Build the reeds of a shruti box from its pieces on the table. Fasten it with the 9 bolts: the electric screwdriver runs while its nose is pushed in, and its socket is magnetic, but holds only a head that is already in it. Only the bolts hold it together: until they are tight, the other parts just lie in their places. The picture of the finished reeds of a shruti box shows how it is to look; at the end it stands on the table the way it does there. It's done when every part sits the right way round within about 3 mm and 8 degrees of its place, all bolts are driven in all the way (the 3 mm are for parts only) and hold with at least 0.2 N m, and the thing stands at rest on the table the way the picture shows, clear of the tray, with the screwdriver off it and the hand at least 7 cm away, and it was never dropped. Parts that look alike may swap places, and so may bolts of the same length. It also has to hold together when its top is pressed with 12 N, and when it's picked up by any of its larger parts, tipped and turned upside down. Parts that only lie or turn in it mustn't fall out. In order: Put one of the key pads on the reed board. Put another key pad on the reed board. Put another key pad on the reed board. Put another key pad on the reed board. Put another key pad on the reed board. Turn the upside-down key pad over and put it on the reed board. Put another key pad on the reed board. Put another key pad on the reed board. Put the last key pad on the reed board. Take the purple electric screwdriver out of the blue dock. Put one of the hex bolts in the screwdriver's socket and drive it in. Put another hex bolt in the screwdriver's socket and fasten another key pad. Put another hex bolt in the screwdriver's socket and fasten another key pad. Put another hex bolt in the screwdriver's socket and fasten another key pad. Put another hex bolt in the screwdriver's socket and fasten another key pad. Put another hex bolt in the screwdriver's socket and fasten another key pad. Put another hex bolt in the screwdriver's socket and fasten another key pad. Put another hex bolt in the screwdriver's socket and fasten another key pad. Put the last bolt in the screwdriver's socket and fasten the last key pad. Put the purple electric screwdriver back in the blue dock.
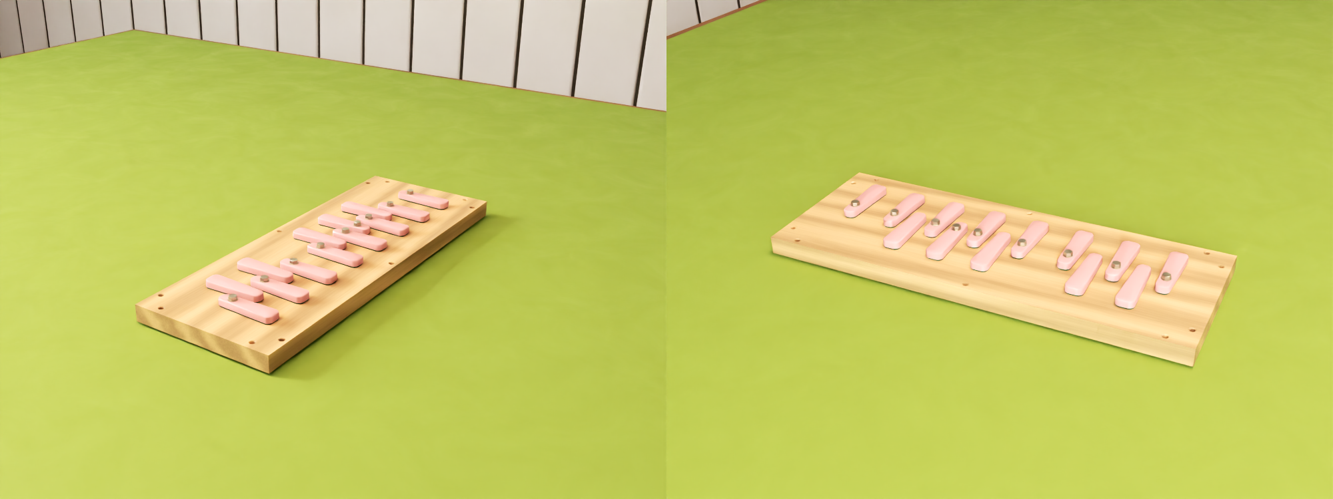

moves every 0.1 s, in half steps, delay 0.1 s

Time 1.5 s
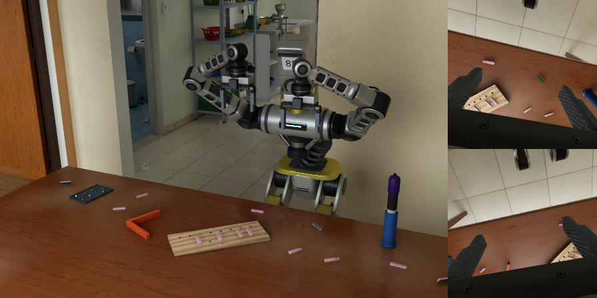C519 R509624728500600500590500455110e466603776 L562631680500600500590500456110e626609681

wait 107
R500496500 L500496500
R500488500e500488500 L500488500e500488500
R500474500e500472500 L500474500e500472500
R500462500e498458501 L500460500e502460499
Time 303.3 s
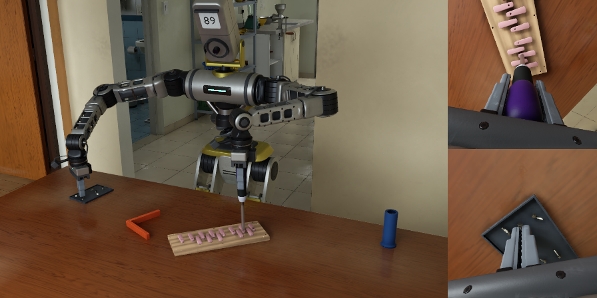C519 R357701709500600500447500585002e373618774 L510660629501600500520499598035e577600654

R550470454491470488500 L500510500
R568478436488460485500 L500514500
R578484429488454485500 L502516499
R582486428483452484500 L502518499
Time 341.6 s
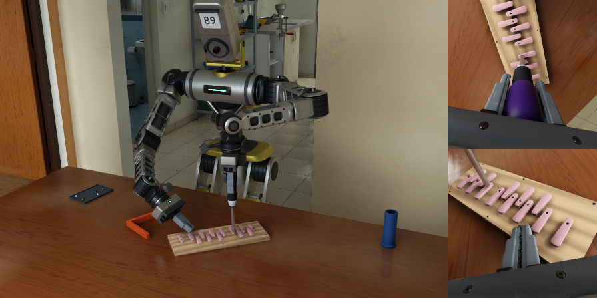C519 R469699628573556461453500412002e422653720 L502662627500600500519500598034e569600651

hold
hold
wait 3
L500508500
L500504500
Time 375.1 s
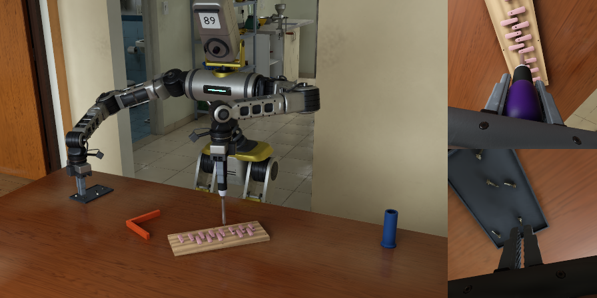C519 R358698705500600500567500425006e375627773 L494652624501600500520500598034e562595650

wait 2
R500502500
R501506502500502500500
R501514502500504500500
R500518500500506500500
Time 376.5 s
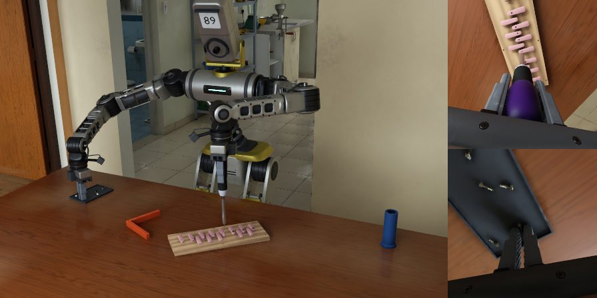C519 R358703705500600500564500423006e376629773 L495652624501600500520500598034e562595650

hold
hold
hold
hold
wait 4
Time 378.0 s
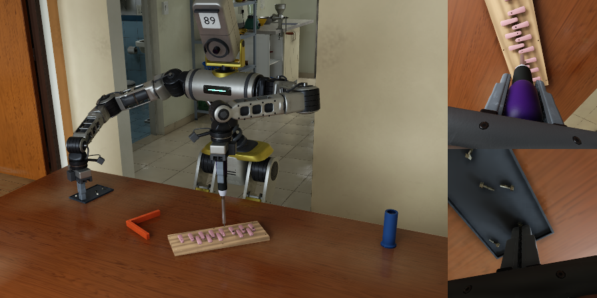C519 R358703705500600500564500423002e376629773 L494652624501600500520500598034e562595650

L498502501
L496510499
L496518499
L496522499
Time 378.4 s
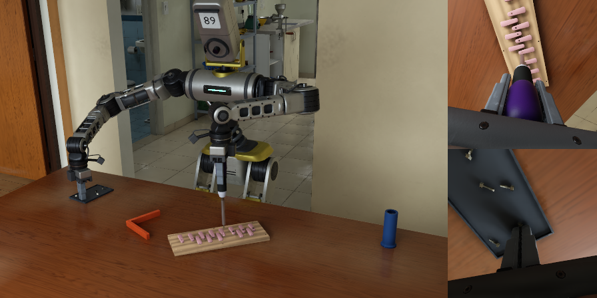C519 R358703705500600500564500423002e376629773 L494654624501600500520500598034e561596650

L496520501
L498512499
L499504498
L502502499
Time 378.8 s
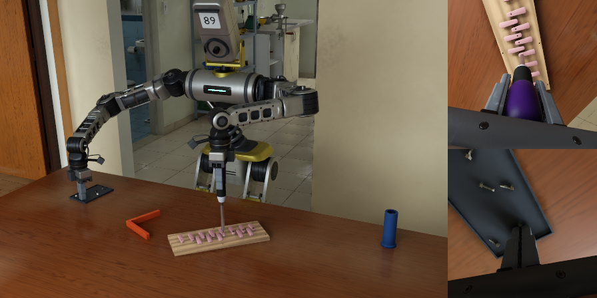C519 R358703705500600500564500423002e376629773 L493658624501600500520500598034e560598649

hold
L501500502
hold
L499500504
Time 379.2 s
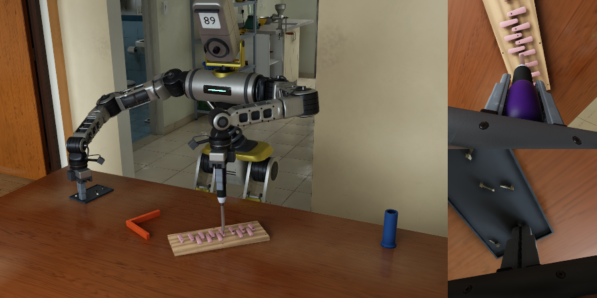C519 R358703705500600500564500423002e376629773 L494658624501600500520500598034e561598649

L499500502
L498500501
L498498499
L498498499
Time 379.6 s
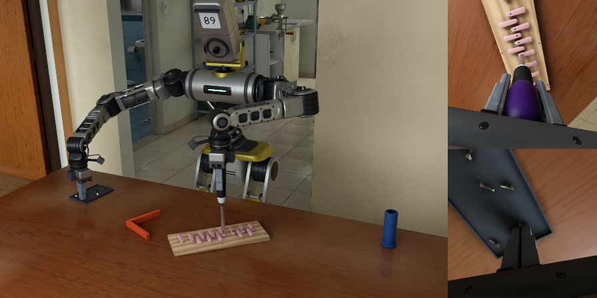C519 R358703705500600500564500423002e376629773 L493658624501600500520499598034e561598649

L499498498
L501500498
L502500499
L500500500
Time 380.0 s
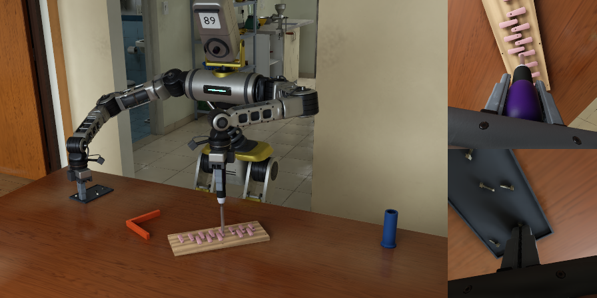C519 R358703705500600500564500423002e376629773 L493659624501600501520499598034e560598649

L500500500
hold
hold
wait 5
L500500500
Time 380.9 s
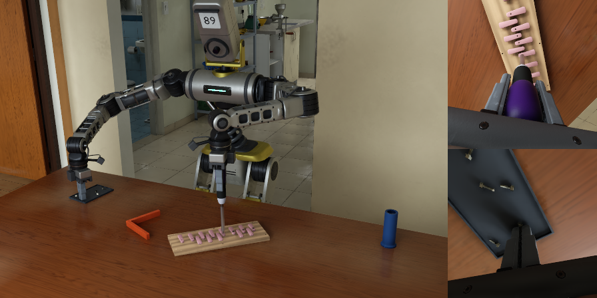C519 R358703705500600500564500423002e376629773 L494659624501600501520499598034e561598649

L498502501
hold
L500502500
hold
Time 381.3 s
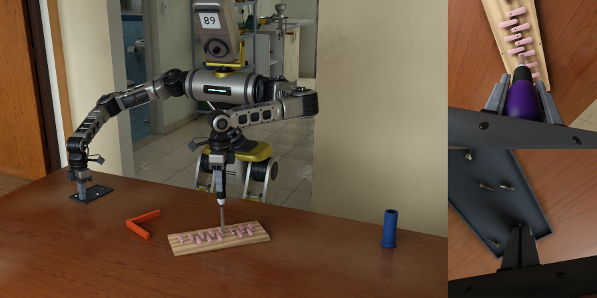C519 R358703705500600500564500423002e376629773 L493659624501600500520499598034e560599649

L502500501
hold
L501500502
L499500502
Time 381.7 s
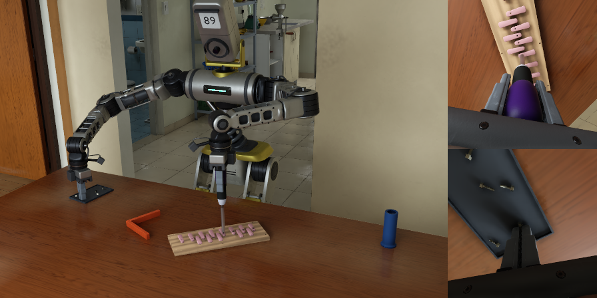C519 R358703705500600500564500423002e376629773 L494660624501600500520500598034e561599649

L496500501
hold
L498500499
L499500498
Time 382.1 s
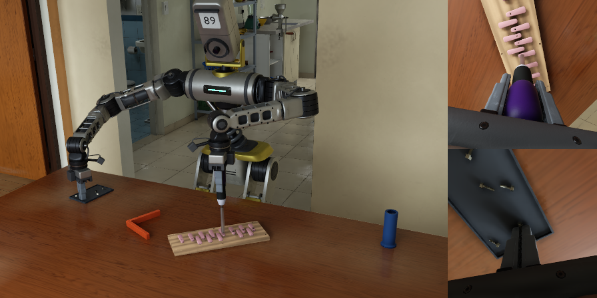C519 R358703705500600500564500423002e376629773 L493660624501600500520500598034e560599649

hold
hold
L500500500
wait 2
L500500500
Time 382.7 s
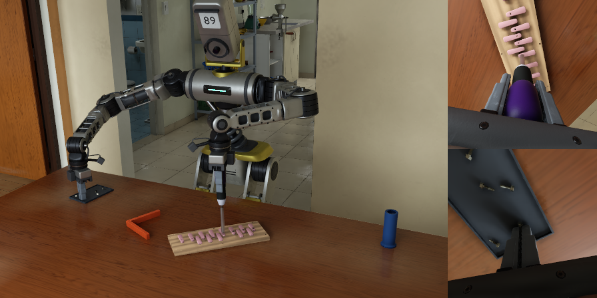C519 R358703705500600500564500423002e376629773 L493660624501600500520499598034e560599649

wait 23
R500494500
R502486499 L500502500
R505470495499502498500 L500506500
R513460486499504496500 L500512500
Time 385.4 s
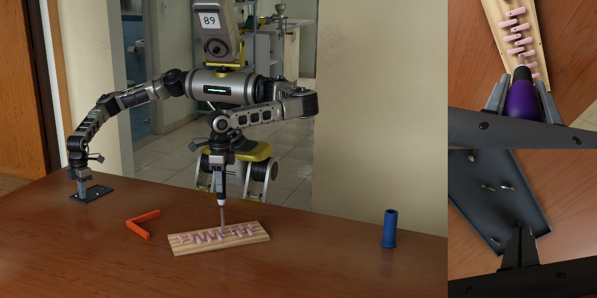C519 R358702705500600500563500423002e376629773 L493660624501600500520499598034e560599649

R533462468495512491500 L500516500
R557470452494520485500 L500516500
R577480438493524481500 L500518500
R585484430492528479500 L499520498
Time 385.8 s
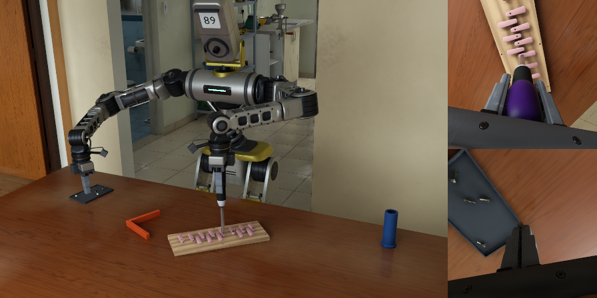C519 R367694698508600496555492417002e376628771 L493661624501600500520500598034e560599649

R588488427494528477500
R588490427496528476500 L502520499
R589492429496528476500
R589492431495528474500
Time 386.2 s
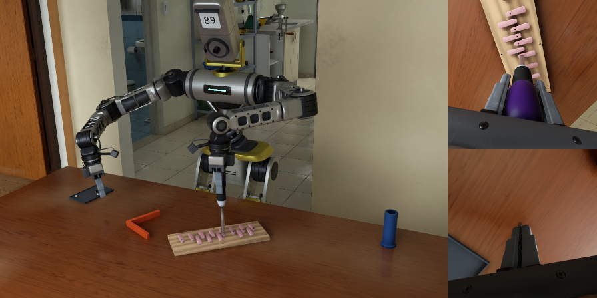C519 R386691683523597489534481408002e378632762 L493661624501600500520500598034e560599649

R589494431497528474500
R589496431499526473500
R591496430499526473500
R592494432499526473500
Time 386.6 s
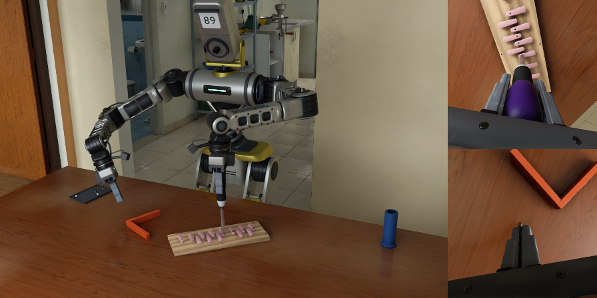C519 R405690668538591481510475404002e382638752 L493661624501600500520500598034e560600649

R591496436501526473500
R591498436501524473500
R591500438503524472500
R591500438505524472500
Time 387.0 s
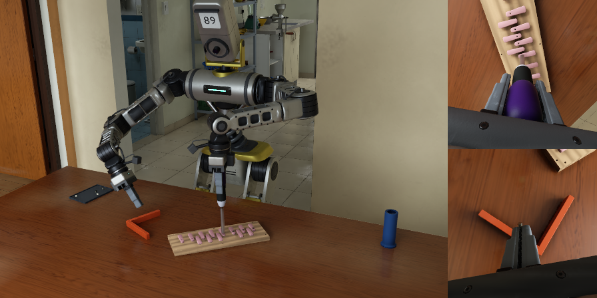C519 R425689654551582473487476404002e389643742 L493661624501600500519500598034e560600649

R591502438504522470500
R592504440504520470500
R592506442507520471500
R593506444507520471500
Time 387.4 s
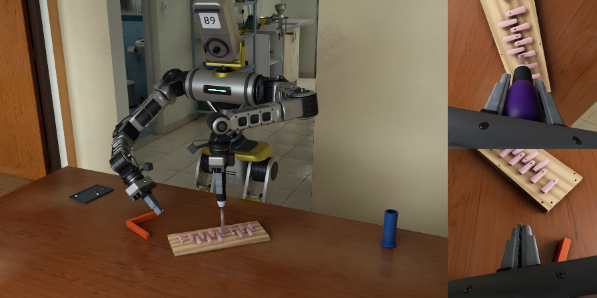C519 R444690642563571467468486406002e399648732 L493661624501600500519500598034e560600649

R588510450507518471500
R581516455507516473500
R565524464506512482500
R547532473502506491500
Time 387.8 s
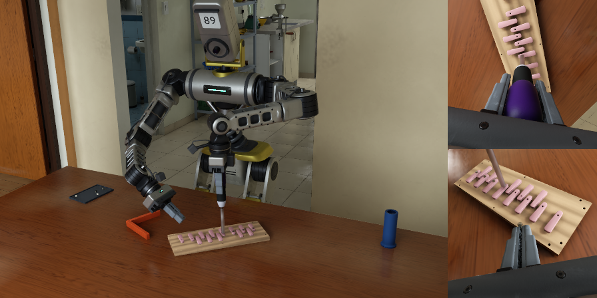C519 R463692631572559463455499411002e413652724 L493662624501600500519500598034e560600649

R527534485
R514532492499502498500
R505524495500502500500
R501516498
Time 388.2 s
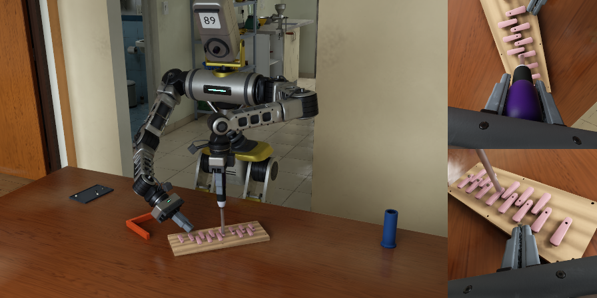C519 R468699628573557461453500412002e421653720 L493662624501600500519500598034e560600649

hold
hold
hold
hold
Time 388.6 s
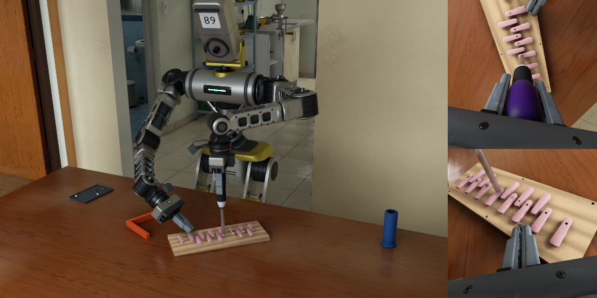C519 R468699628573556461453500412002e421653720 L493662624501600500520500598034e560600649

hold
hold
hold
hold
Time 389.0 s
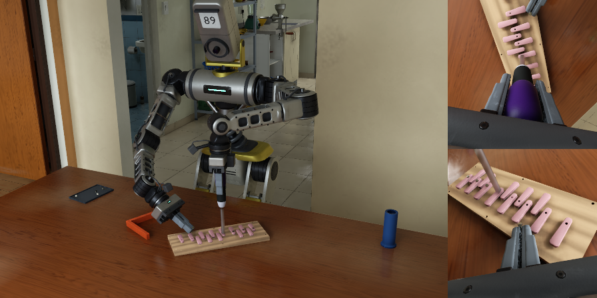C519 R468699628573556461453500412002e421653720 L493662624501600500520500598034e560600649

hold
hold
hold
hold
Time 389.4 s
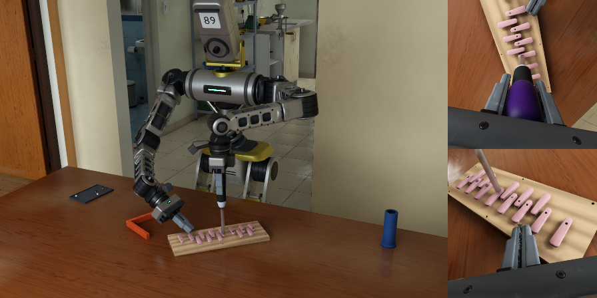C519 R468699628573556461453500412002e421653720 L493662624501600500520500598034e560600649

hold
hold
hold
hold
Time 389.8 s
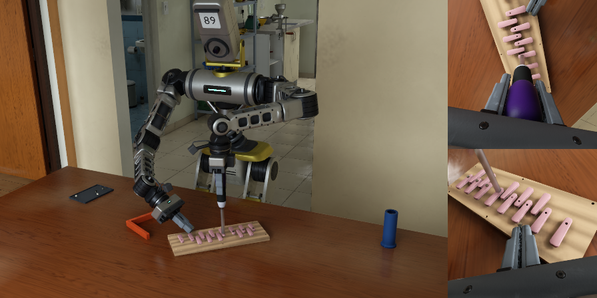C519 R468699628573556461453500412002e421653720 L493662624501600500519500598034e560600649

hold
hold
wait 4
L499506498
L499502498
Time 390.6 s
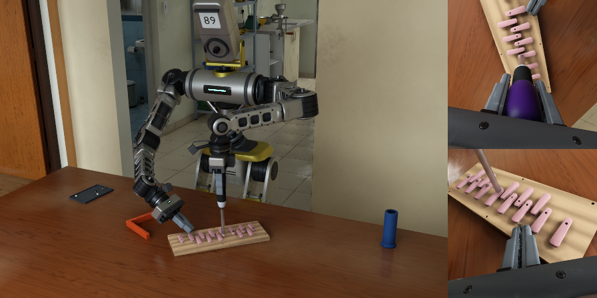C519 R468699628573556461453500412002e421653720 L493662624501600500519500598034e560600649

L499500498
L500500500
L500500500
hold
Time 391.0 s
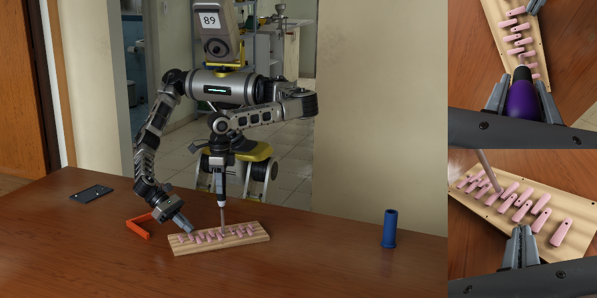C519 R468699628573556461453500412002e421653720 L493661624501600500519500598034e560600649

hold
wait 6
L499500498
L499496498
L500490500
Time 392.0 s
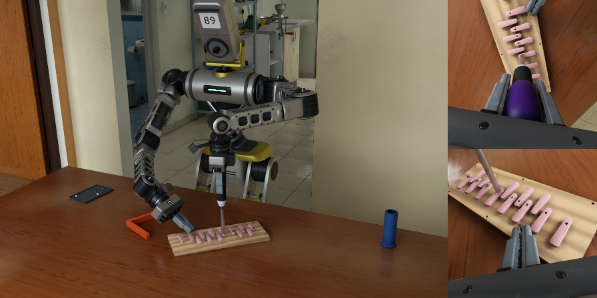C519 R468699628573556461453500412002e421653720 L493661624501600500520500598034e560600649

L500480500
L499466498
L499450498e499472502
R497508503 L500440500
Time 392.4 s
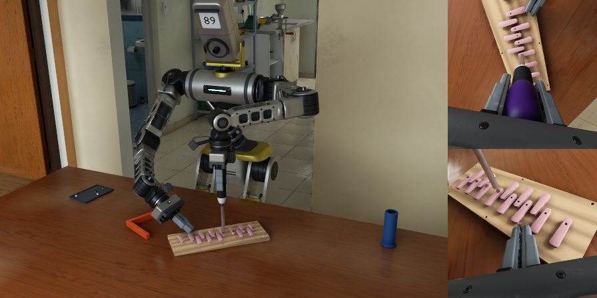C519 R468699628573556461453500412002e421653720 L494657624500600500520500598034e561598649

R495498505 L500426500
R492484510500498500500 L497424503
R491462521495496491500 L485432512
R496450532492494479500 L469448525
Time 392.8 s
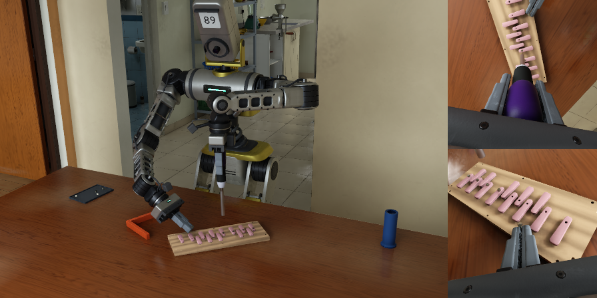C519 R468697629573557461453500412002e420653721 L493643624500600500520500598034e560592650

R503450549486492464500 L451466542
R508452562480490456500e494552564 L440480555
R506462569477488452500 L436486563
R502472564477490454500 L435488565e451482503
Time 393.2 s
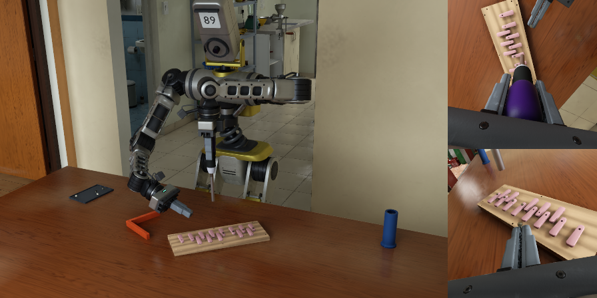C519 R468687639585535461458501409002e415660731 L484635632501600500520500598034e553588650

R500482546484492463500 L438490564
R500490529489494476500 L445492558
R500496515495498489500 L459492542
L476496527
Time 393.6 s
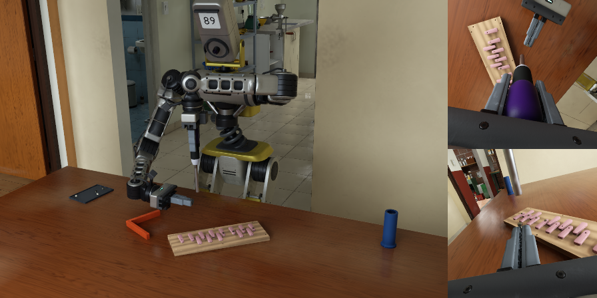C519 R468683649593507464464500407002e418667740 L471633646501600500520500598034e543584651

L491498513
L497498503
hold
hold
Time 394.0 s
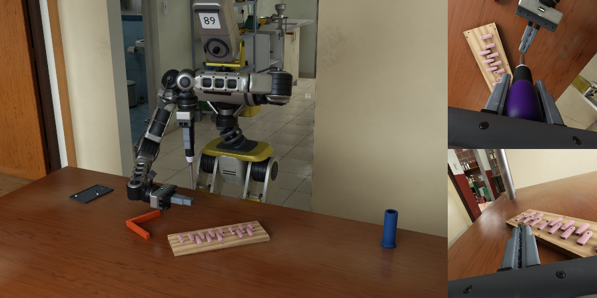C519 R468683649593505463463500407002e418667741 L468633649501600500520500598034e540584651

hold
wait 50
L500500500
L500508500
L498518501
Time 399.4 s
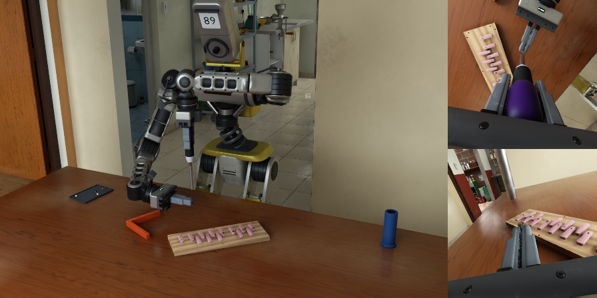C519 R468683649593505464463500407002e418667740 L468633649501600500520500598034e540584651

L496526501
L494532502
L496528501
R500498500 L501522502
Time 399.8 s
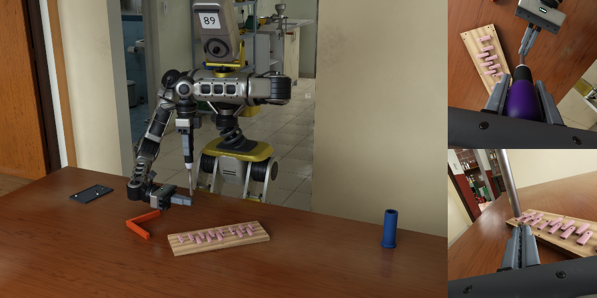C519 R468683649593505464463500407002e418667740 L467639649501600500520499598034e539586650

L500516500
L500514500
L500516500
L500518500
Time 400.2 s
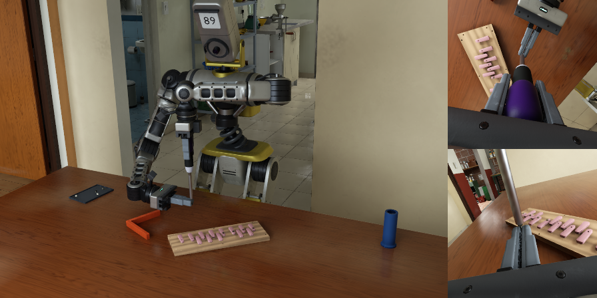C519 R468683649593506463463500407002e418667741 L467642649501600501520499598034e539588650

hold
hold
hold
hold
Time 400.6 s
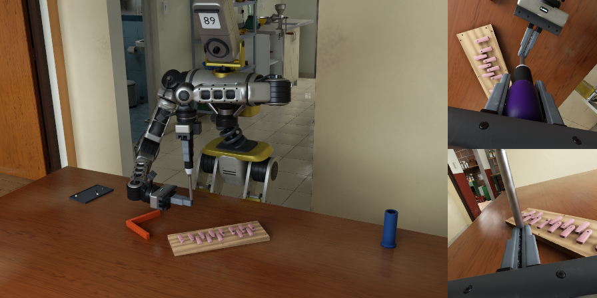C519 R468683649593506463463500407002e418667741 L467643649501600501520499598034e539589650

hold
L501502502
L501498502
L500496500
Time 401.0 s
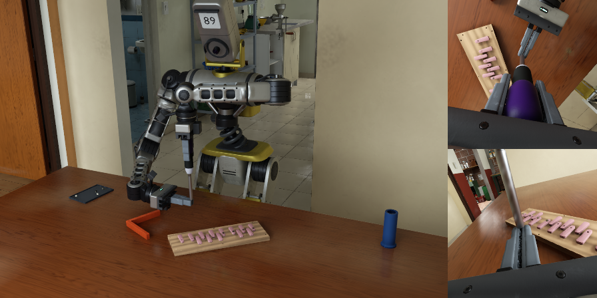C519 R468683649593506463463500407002e418667741 L467643650501600500519500598034e539589650

hold
L502502499
hold
hold
